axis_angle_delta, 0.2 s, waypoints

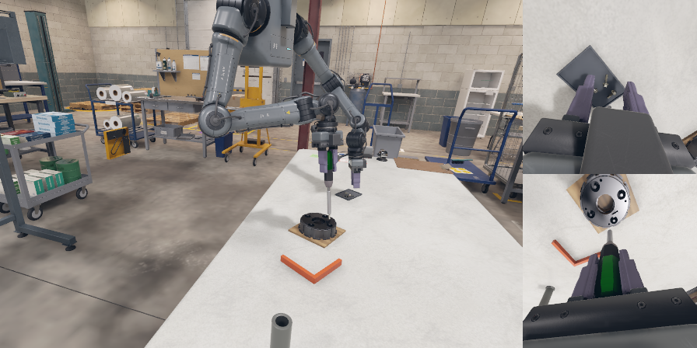R 344 -166 250, 17 -13 -98, 60 80 0, 28. L 400 234 66, 15 -6 -99, 31 -95 10, 44. Base. Camera 525 -1080 549, -40 85 -34, 90 43 4

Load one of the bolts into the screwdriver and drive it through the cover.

right position: 0.0 -0.1 -1.1; rotation: 0.08 0.30 -0.95 0.3; gripper: 0.0
left position: 0.0 0.0 0.0
base: 0.0 0.0 0.0
